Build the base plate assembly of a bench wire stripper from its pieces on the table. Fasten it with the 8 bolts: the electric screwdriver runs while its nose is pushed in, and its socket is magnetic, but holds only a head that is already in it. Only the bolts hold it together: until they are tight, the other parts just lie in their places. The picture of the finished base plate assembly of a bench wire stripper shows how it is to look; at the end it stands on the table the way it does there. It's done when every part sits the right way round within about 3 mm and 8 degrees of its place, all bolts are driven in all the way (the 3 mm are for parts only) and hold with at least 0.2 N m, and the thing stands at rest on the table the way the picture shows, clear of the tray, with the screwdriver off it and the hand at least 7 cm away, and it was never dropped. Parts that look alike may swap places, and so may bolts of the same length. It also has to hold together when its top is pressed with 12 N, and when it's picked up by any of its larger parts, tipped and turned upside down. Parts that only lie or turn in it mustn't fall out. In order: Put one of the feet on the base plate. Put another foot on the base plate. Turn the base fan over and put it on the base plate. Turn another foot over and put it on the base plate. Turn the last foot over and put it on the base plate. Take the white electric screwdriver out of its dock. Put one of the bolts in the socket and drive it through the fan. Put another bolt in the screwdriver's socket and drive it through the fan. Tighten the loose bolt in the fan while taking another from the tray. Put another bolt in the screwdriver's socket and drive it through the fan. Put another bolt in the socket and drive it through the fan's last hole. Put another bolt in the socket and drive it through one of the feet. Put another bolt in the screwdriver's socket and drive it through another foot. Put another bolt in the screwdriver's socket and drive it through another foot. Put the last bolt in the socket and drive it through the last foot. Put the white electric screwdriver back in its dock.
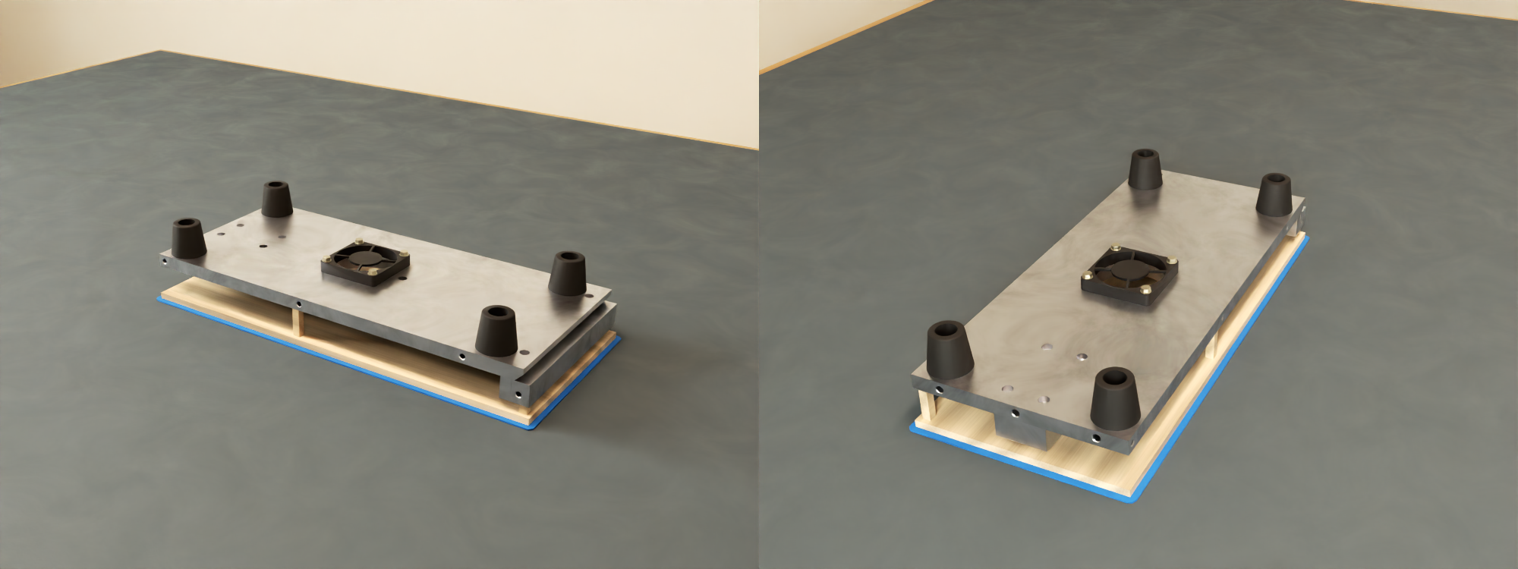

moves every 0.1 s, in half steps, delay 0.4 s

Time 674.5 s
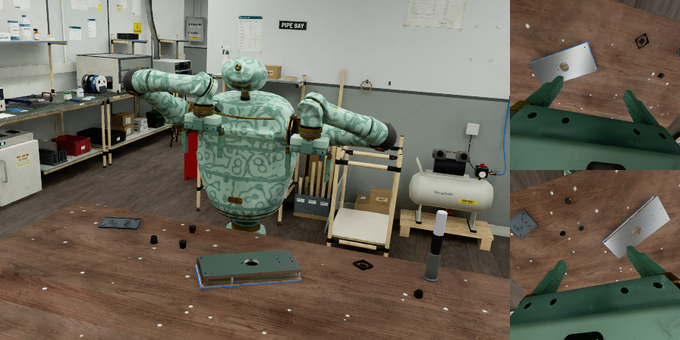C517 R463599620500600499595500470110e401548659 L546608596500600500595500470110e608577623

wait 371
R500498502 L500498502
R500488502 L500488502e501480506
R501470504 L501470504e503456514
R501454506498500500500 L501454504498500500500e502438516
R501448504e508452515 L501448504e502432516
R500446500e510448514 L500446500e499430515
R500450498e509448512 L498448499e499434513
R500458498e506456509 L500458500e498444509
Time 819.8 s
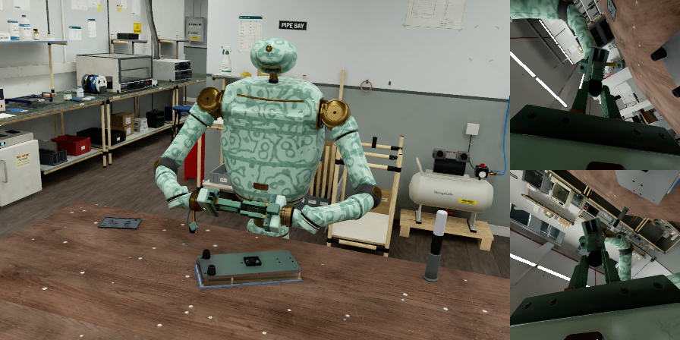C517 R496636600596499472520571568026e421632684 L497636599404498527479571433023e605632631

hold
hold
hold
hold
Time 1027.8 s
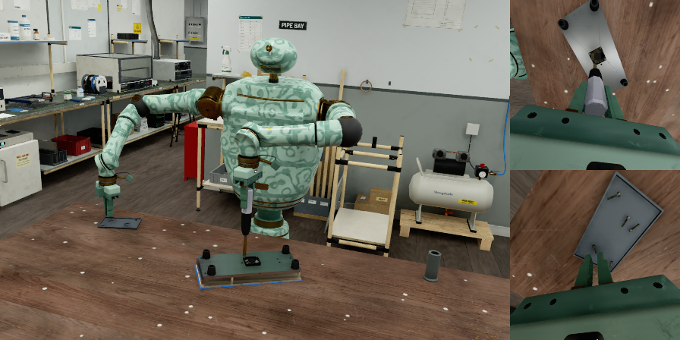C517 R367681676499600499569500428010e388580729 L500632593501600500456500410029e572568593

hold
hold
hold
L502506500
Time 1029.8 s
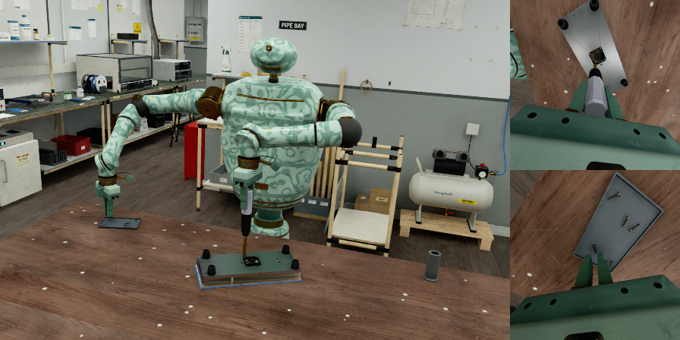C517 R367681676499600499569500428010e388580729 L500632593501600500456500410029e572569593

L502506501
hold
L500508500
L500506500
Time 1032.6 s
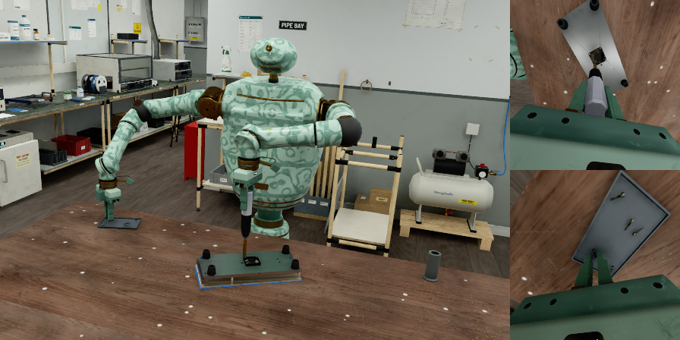C517 R368685677499600499571500429010e389586731 L500633593501600500456500410030e572568593

R500504500
R500500500
L500508500
hold
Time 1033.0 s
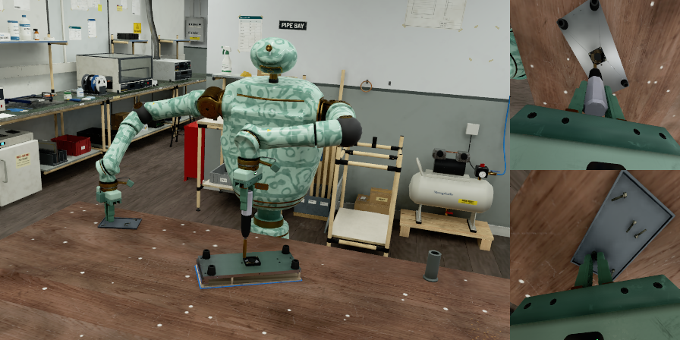C517 R368686677499600499571500430010e390588731 L500633593501600500456500410030e572568593

hold
hold
hold
hold
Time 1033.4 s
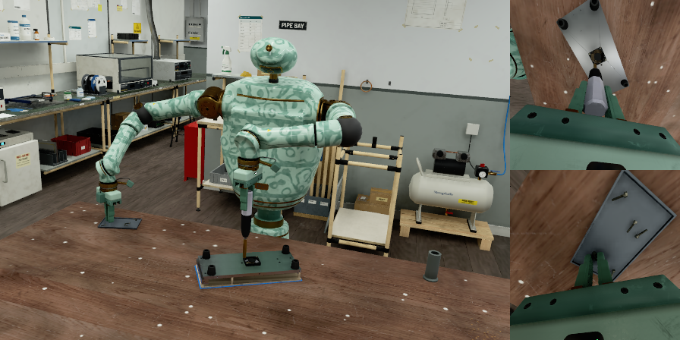C517 R368687677499600499571500430010e390589731 L500633593501600500456500410030e572568593

hold
hold
hold
R500502498500500500490
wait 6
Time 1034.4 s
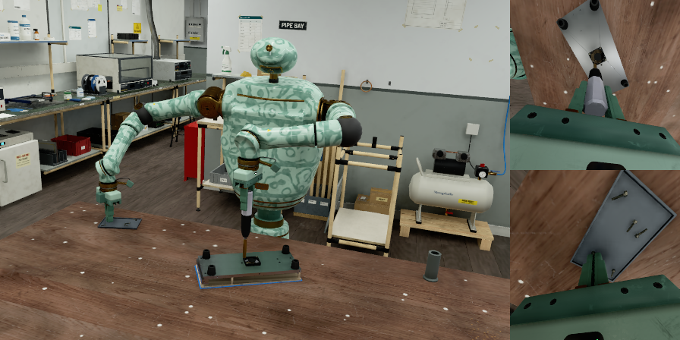C517 R368687677499600499571500430002e390589731 L501633593501600500456500410030e572568593

hold
hold
hold
hold
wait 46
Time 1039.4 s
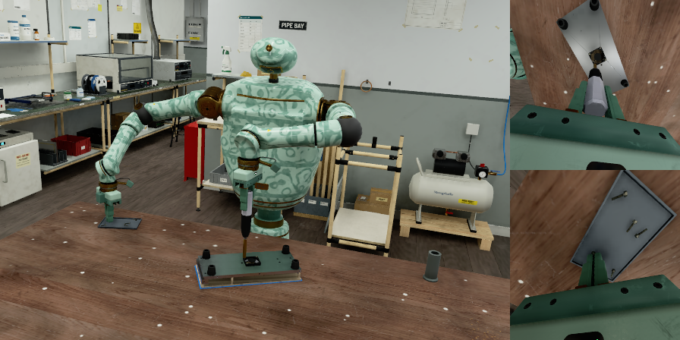C517 R368687677499600499571500430002e390589731 L500633593501600500456500410030e572568593

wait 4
R500500500 L502506500
R500492500 L502504500
R500482500 L502500500
R504466499 L500492500
R509456496500504498500 L498482500
R523450486498510492500 L497468505
R540452478495514487500 L494452510
R560456469493520479500 L484446520
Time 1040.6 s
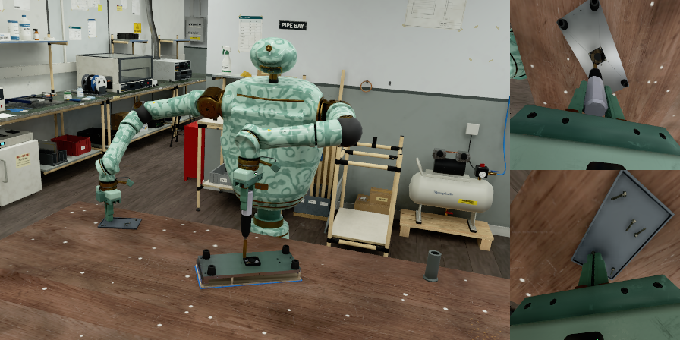C517 R368685677499600499571500430002e389586731 L501633593501600500456500410030e572568593

R578462458491528473500 L473444533
R590468454490530465500 L458446549
R595474450488532460500 L449450560
R596476448489532455500 L444452565
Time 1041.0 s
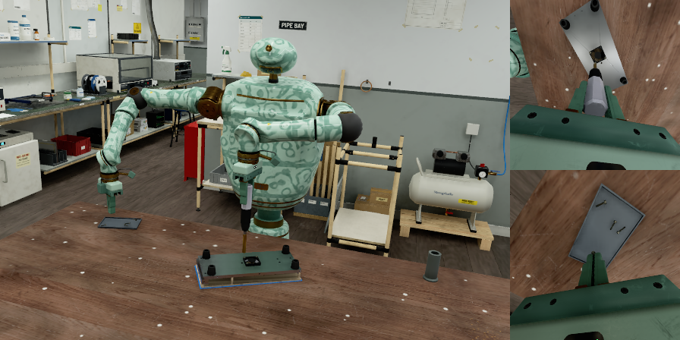C517 R372675674503600497567496426002e386570724 L500627594501600500456500410030e572564594

R598478447491532453500 L442452566
R600476447493530452500 L441456564
R603476448494528450500 L444460559
R603480448496526450500 L456470550
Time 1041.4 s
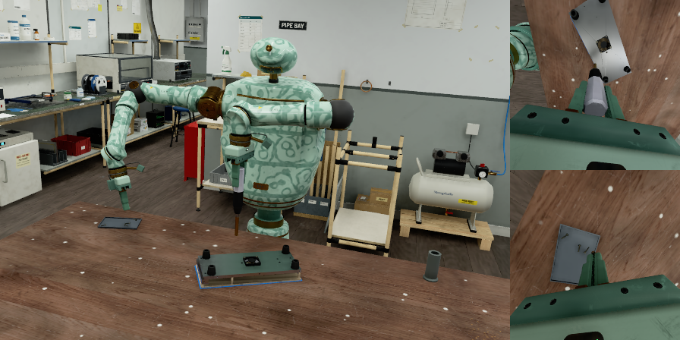C517 R390668664524596487546477414002e386566723 L492616604501600500456500410030e563555596

R601484449500526449500 L470480536
R599484449502524448500 L482492521
R595484450502522448500 L492498510
R593486451504520448500
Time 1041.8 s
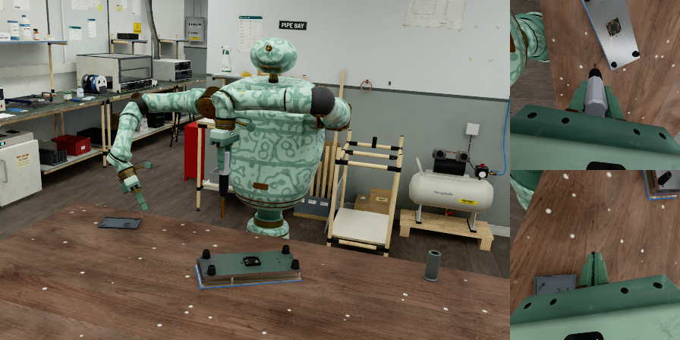C517 R411664653551582475516462409002e388581729 L479607617501600500456500410030e550547602

R591488451506518447500
R589490450506514449500
R587492450508512449500
R589496452511510452500
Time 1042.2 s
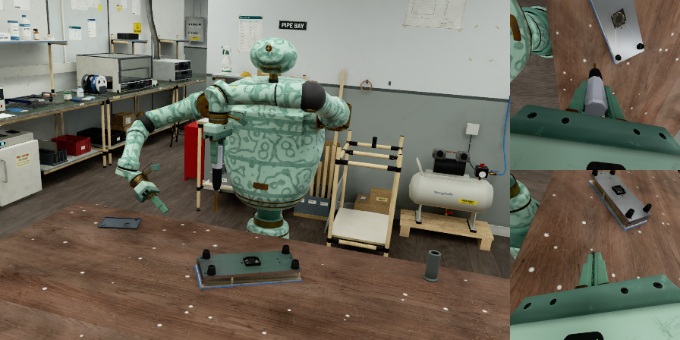C517 R431661643572559464485463408002e393600729 L475605622501600500456500410030e545546605

R590500455512510458500
R581498462510508467500
R571496470508504475500
R557494480507502486500
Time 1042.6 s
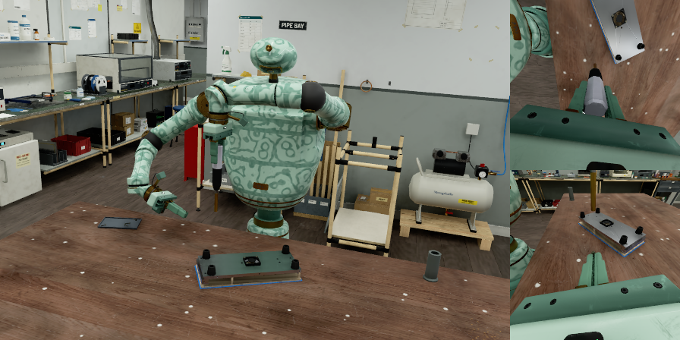C517 R450659632586531458464479409002e402617723 L475605622501600500456500410030e545546605

R544490487504502493500 L500498500
R530490495
R518492498
R508496500
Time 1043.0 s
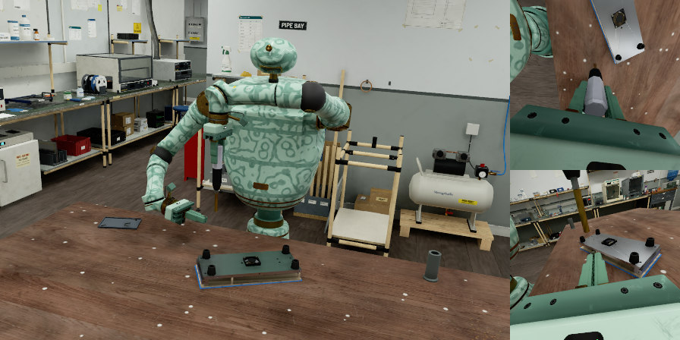C517 R468658623589511456456497410002e412629716 L475605622501600500456500410030e545546605

hold
hold
hold
hold
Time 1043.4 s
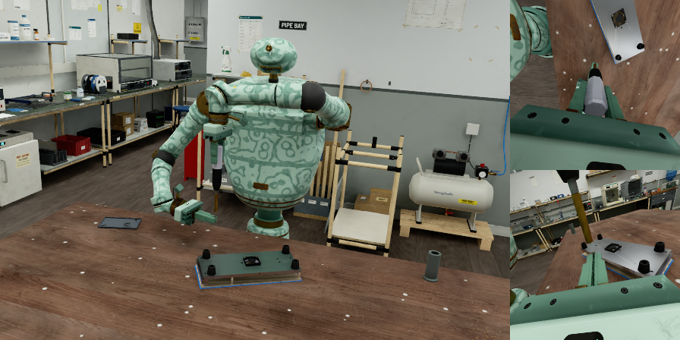C517 R475657621589509455455500411002e414631714 L475605622501600500456500410030e545546605

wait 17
L500500500
L502504500
L502506500
L500504502
L500504502
L500506502
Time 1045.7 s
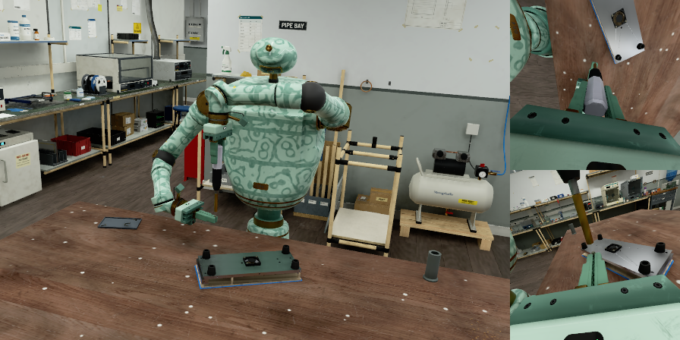C517 R475657621589509455455500411002e414631714 L474606622501600500456500410030e545546605

L500506500
L500506500
L500506500
L500506502
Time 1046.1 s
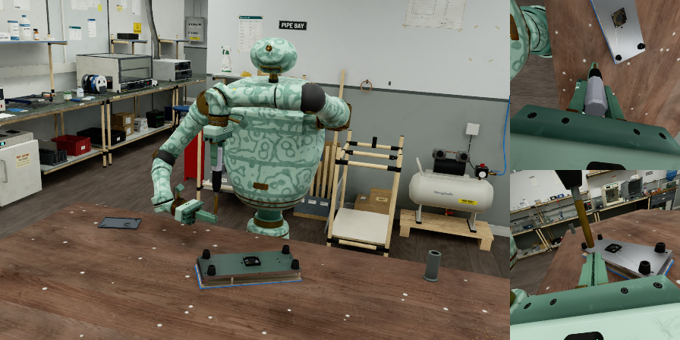C517 R475657621589509455455500411002e414631714 L474607622501600500456500410030e544547604

L500504502
L500504500
L500504500
L502506501
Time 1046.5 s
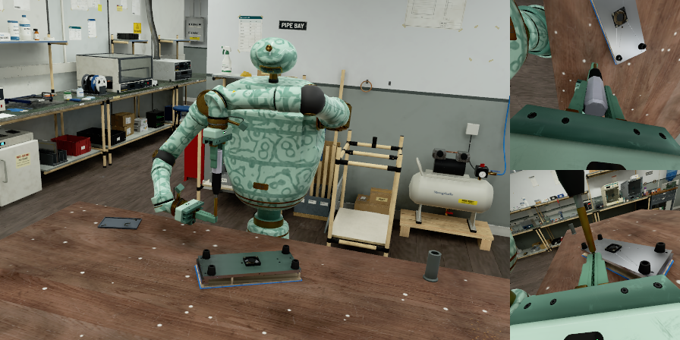C517 R475657621589509455455500411002e414631714 L474609622501600500456500410030e544548604

L502508501
L502508501
hold
hold
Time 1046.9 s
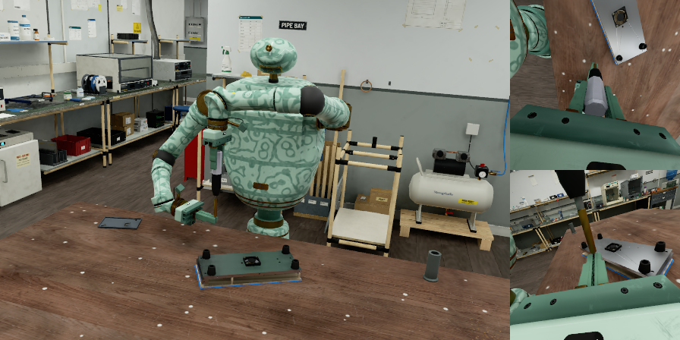C517 R475657621589510455455500411002e414631714 L474610622501600500456500410030e544549604

hold
hold
hold
hold
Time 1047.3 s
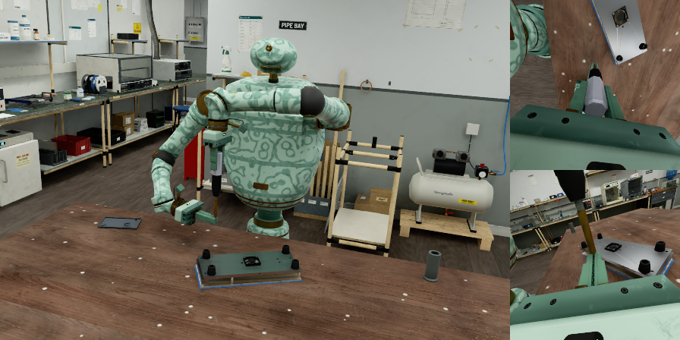C517 R475657621589510455455500411002e414631714 L474611622501600500456500410030e544549604

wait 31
R500496500500500500515
R500496500500500500508
hold
L500500502
hold
hold
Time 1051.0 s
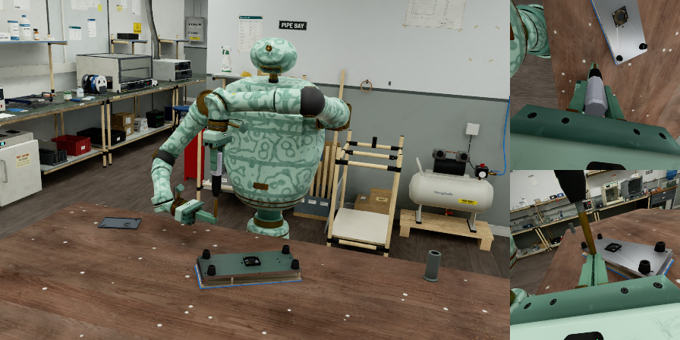C517 R475657621589510455455500411009e414631714 L474611622501600500456500410030e544549604

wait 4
R499500502 L502490500
R493498506 L502478500
R478498511498500500496 L502466500
R460496522498500500514 L502454500
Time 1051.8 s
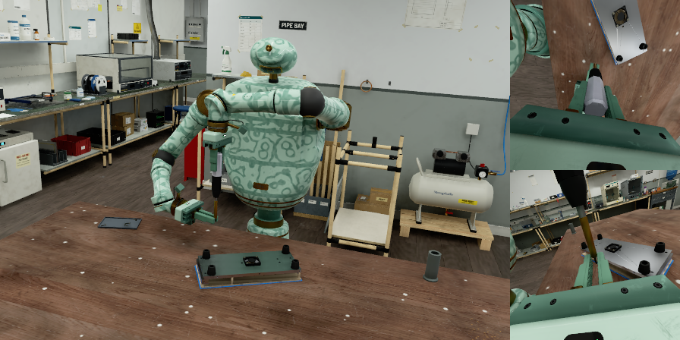C517 R475657621589510455455500411011e414631714 L474612622501600500456500410029e544550604

R445492530494498508506 L507458496
R440492533485494522500 L520474483
R441496535474490537500 L537492466
R441502535462486555500e466456531 L554506450
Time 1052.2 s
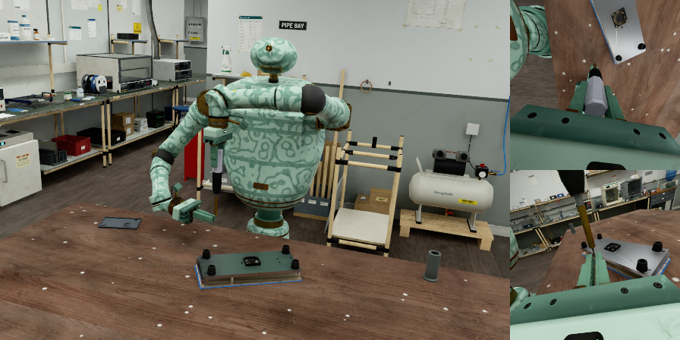C517 R472656623589509455455499411004e413630716 L475607622501600500456500410029e545548604

R440504533454480567500 L564518441
R438504532453474569500 L568524440
R438506532453468569500 L566528441
R436512534455462569500 L562528442
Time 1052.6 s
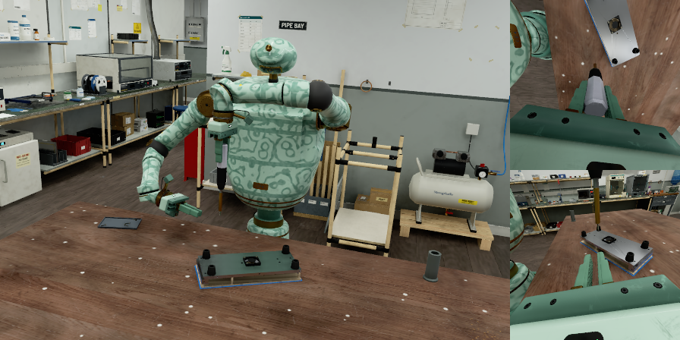C517 R459655630588521457462478410011e406623721 L480603617500600500456500410029e550545603

R437514536459456568500 L558530443
R437514536465450566500 L556532443
R435514536468446563500e482458511 L557534445
R433514537471442560500 L553536448
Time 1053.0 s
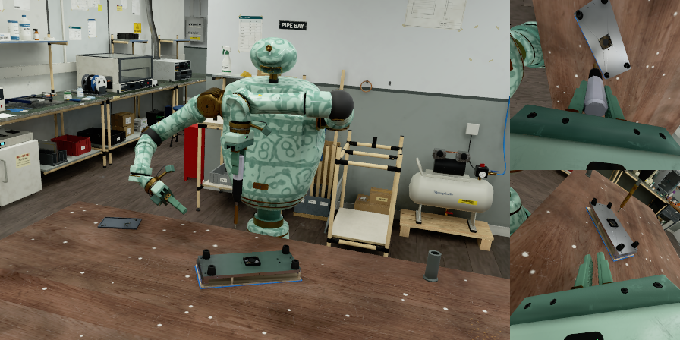C517 R445656637577550461502437422011e399612727 L494609603500600500455500410029e564550597

R431512537475438559500 L545538458
R431514537479434559500 L533538474
R433516539485430555500e488468503 L519534487
R434518541490428552500 L509524496
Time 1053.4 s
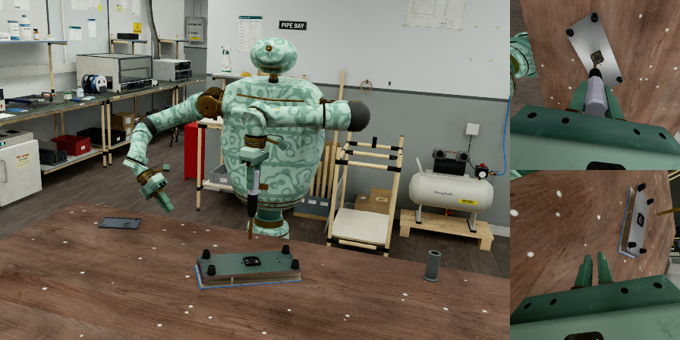C517 R431659644559575470559435452011e394602730 L506617591500600500455500410029e577557594

R434518541495426548500 L504514499
R432520541499422548500e495484497 L502504500
R429524540502420543500
R429526540505416536500
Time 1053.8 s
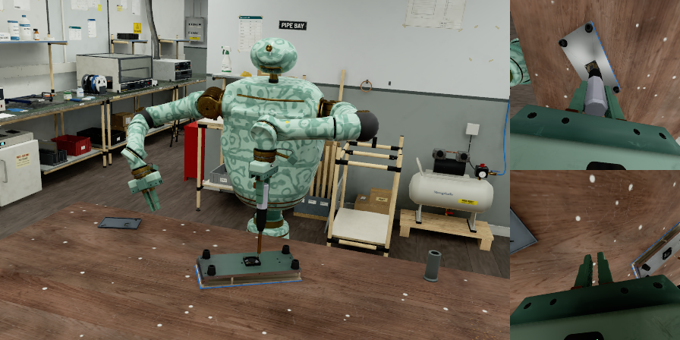C517 R417663652536592482593464500011e391593731 L512625586501600500456500410029e584563594

R433528539504416526500
R439530535502420516500e503498512
R447536529502434508500
R465542519501458504500
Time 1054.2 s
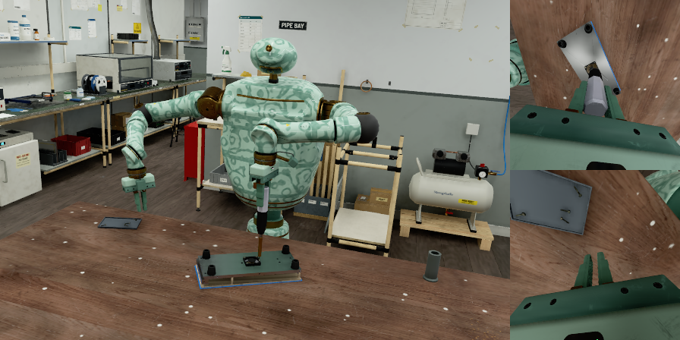C517 R402667660510599495584494554011e390589731 L512627586501600500456500410029e584565594

R482540511500478502500
R495532505
R500520502
hold
